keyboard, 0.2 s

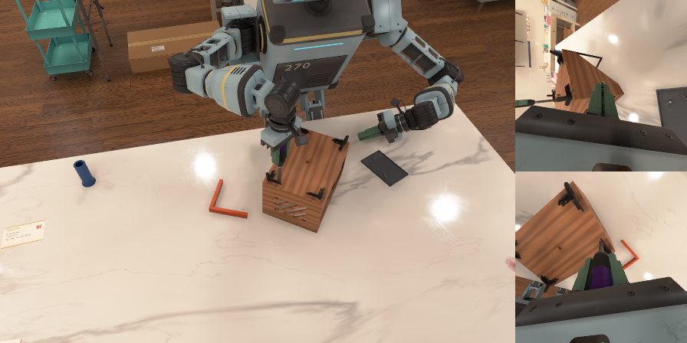R 58 802 735, 1 100 0, -70 0 -72, 29. L 354 938 953, -85 53 7, 53 85 2, 2. Base. Camera 1082, -1 76 65, 100 1 0

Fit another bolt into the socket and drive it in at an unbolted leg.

R> x29 L> a11 r9 w4 i16 q8 j4 z3
